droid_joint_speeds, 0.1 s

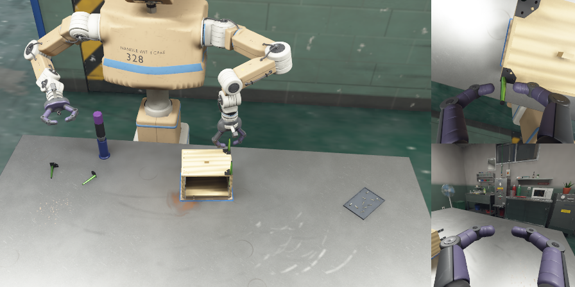R joints -26 53 -1 135 5 -8 134, 418 -278 312, 90 43 0, 43 -90 -1, 26, tips 0 -21 130, 0 21 131. L joints 101 50 -110 120 -78 0 -92, 325 329 162, -1 4 -100, 34 -94 -4, 29, tips 0 23 130, 0 -22 130. Torso joints 534. Base. Camera 1726 316 1416, -75 -2 -66, -5 100 3

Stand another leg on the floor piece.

[-0.01, 0.08, 0.04, 0.01, -0.03, 0.01, 0.05, 0.80, 0.000, 0.000, 0.000, 0.000, 0.000, 0.000, 0.03, 0.00, 0.01, 0.02, -0.01, 0.02, 0.01, 0.76, 0.000, 0.000, 0.000, 0.000, 0.000, 0.000, 0.001, 0.000, 0.000, 0.00]
